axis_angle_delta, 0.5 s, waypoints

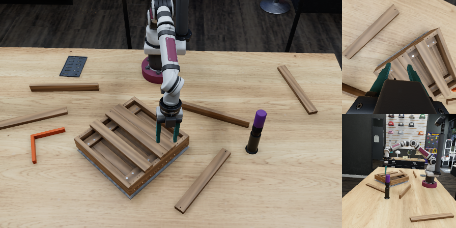R 512 63 144, 6 -9 -99, 17 -98 10, 47. Camera 1241 123 1080, -67 -4 -74, -5 100 -1

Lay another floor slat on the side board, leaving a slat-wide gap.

position: 3.6 10.3 -3.7; rotation: 0.04 -0.27 -0.96 31.1; gripper: 5.0
